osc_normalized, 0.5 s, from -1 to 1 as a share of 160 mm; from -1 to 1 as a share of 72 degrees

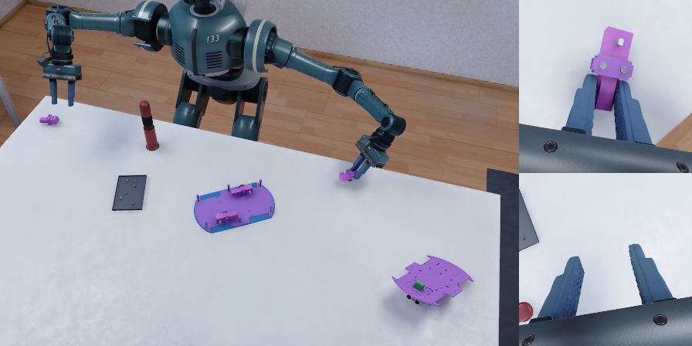R 479 -330 231, 52 7 -85, 13 -99 0, 46. L 337 627 49, 34 -40 -85, -76 -65 0, 18. Base. Camera 1577 675 1378, -64 -20 -74, -30 96 0

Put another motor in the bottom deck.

[0.000, 0.000, 0.000, 0.000, 0.000, 0.000, 0.17, 0.019, -0.061, 0.257, 0.368, 0.154, -0.104, 1.00, 0.000, 0.000, 0.000]
